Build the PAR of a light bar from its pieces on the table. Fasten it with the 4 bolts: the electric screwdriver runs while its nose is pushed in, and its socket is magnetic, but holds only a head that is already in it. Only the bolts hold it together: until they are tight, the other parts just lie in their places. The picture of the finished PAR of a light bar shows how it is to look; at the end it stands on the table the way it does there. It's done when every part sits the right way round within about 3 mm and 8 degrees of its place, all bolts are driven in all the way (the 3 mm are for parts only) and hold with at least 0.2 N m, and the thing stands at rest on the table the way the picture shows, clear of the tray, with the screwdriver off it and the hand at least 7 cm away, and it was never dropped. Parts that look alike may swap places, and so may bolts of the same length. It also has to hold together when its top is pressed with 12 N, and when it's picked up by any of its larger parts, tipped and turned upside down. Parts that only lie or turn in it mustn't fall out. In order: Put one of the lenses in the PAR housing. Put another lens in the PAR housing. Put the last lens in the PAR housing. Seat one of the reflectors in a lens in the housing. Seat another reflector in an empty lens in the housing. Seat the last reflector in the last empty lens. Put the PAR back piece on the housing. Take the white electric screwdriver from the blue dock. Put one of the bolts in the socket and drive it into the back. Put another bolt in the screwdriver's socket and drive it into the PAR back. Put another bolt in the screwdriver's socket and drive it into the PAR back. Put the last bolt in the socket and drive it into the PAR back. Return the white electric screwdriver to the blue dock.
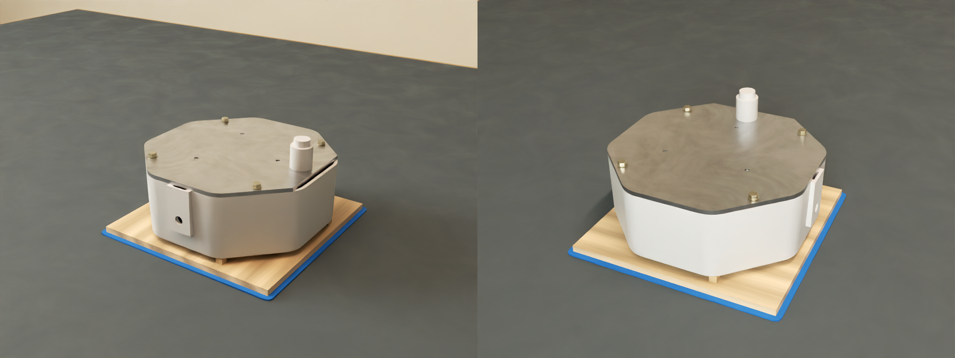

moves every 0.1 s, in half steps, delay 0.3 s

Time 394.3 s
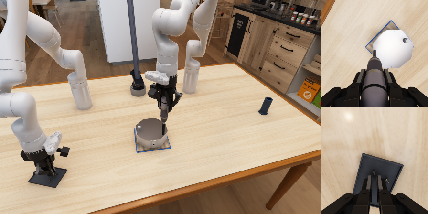C537 R400662357502600500509500400008e392518403 L508616401500600499418500557032e547507464

hold
hold
hold
hold
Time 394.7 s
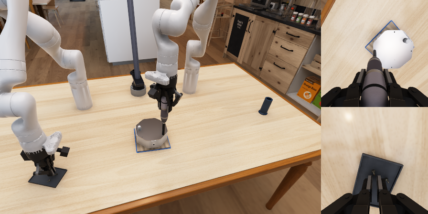C537 R400662357502600500509500400008e392518404 L508616401500600499417500556032e548507465

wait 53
R502502501
R502506501
R501512503
R499514502500502500500
R500512500
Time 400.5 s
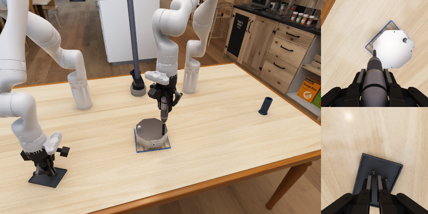C537 R400662357502600500509500400008e392518403 L508616401500600499418501557032e547507465

R501510498500502500500
R500508500
hold
R497504501500500500495
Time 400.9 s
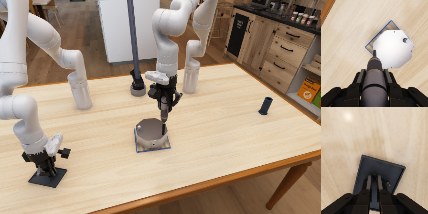C537 R400664357502600500508500400008e393519402 L508616401500600499418501557032e547507465

hold
hold
hold
hold
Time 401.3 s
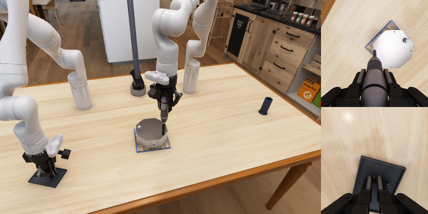C537 R400665357502600500508500400007e393519402 L508616401500600499418501557032e547507465

hold
hold
hold
hold
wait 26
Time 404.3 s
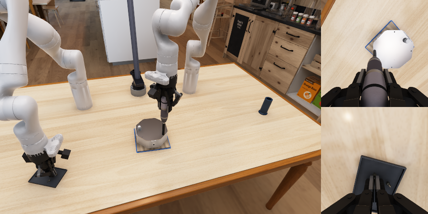C537 R400665357502600500508500400001e393519402 L508616401500600499418501557032e547507465

hold
R499502502
R499498502 L502508501
R499492502 L502506501
R505476504501500498500 L502500501
R512462507501500496500 L502496501
R524458516502498490500 L502490501
R535460531505496483500 L500482500
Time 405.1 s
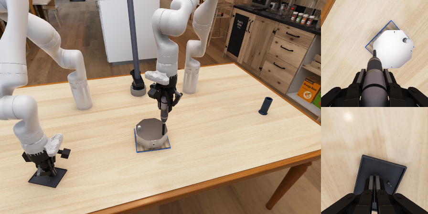C537 R400664358502600500508500400001e393519402 L508616401500600499418500557032e547507465

R545462544507494477500 L497466501
R554462554507494471500 L494454500500498500500
R562464557509492467500 L478456500500492506500
R565466558509492465500e446494524 L463458501497484514500
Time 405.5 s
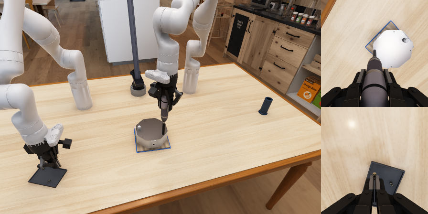C537 R405655362511599502510501400001e389514408 L508614401500600499418500557032e548507465

R572464556508492462500 L443462508496474522500
R573464559508494462500 L426466514495468528500
R574460557508494462500 L416468516498464533500e514484531
R572458558508492462500 L413468513499464534500
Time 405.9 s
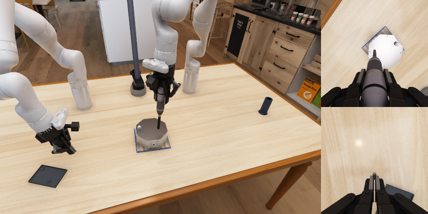C537 R418648374532594509516504401001e379511414 L502605401493600497414496550032e548505468

R569460559506492462500 L416470512501464535500
R565460560506494462500 L419468513502468533500
R560464556506494464500 L436474509502474527500
R554466547505496465500 L457486507502484518500
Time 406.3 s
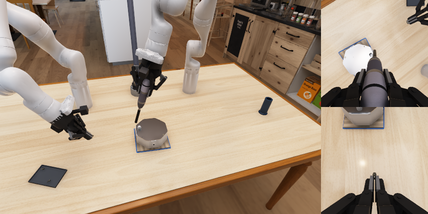C537 R434640386554583516522504403001e368511418 L485599404472596492407475527032e550502474

R545476537505496472500 L480494503503492510500
R531484525504498480500e471522486 L493496502
R518492514
R506496507
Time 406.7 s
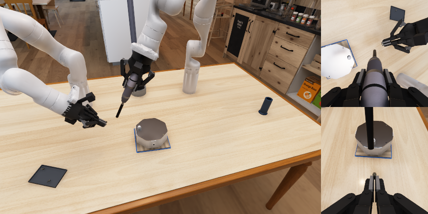C537 R446633396571568520526501404001e357515418 L473595406459590488409460511032e550500478

hold
R500500500501500498500
hold
hold
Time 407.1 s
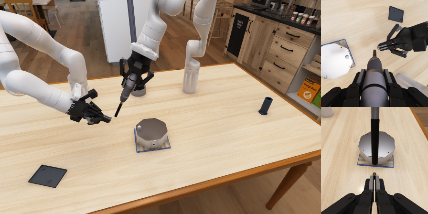C537 R449631399575563522527501404001e354518417 L473595406458590488409459511032e550500478

hold
hold
hold
L500498500497500501500
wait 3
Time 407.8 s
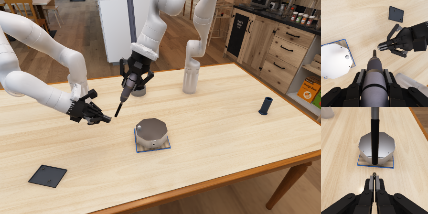C537 R449631399575562522527501404001e353518416 L473595406458590488409459511032e550500478

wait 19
R502500501
R506502500
R510502502 L499500502
R514502503
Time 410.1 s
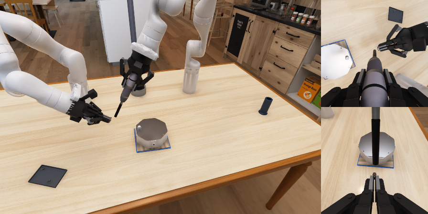C537 R449631399575562522527501404001e353518416 L473595406458590487409459511032e550500479

R514500503
R514498503
R510496502
R506492500
